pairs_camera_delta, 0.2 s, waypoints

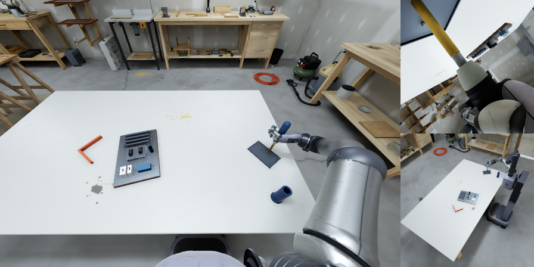R 368 -23 684, -29 -68 68, -94 34 -6, 0, tips 14 55 98, 17 61 105, 4 33 101, -11 49 102. Base. Head 0 50. Camera 1409, 0 -65 -76

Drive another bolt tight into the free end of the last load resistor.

position x=+5 y=+1 z=+0 rotation rx=+0.0 ry=+4.5 rz=+5.4 thumb thumb_x=+2 thumb_y=+14 thumb_z=-9 index index_x=+0 index_y=-6 index_z=-1 middle middle_x=+1 middle_y=-4 middle_z=-2 ring ring_x=+0 ring_y=+1 ring_z=+0 | base forward=+0 left=+0 turn_left=+0.0
